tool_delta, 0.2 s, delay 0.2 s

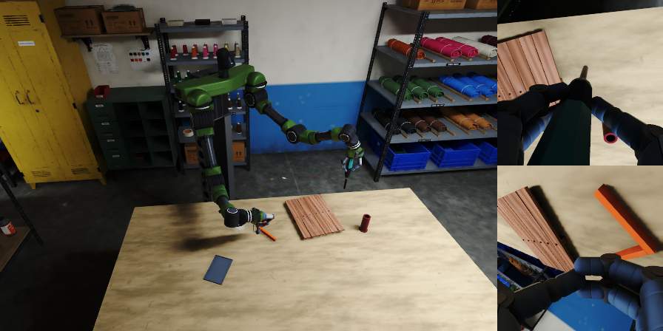R 88 1109 1083, 55 71 43, -82 57 11, 0, tips 0 -4 129, 12 4 130, -12 3 130. L 558 963 1345, -9 100 1, 99 9 -9, 18, tips 0 16 143, 12 -19 147, -12 -19 147. Base. Camera 2000, -1 57 82, 100 1 0

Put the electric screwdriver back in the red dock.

R500499501500500500501t500500499i500499500m500500500 L500501499500500500485t500476488i500521492m500520493 B540553446
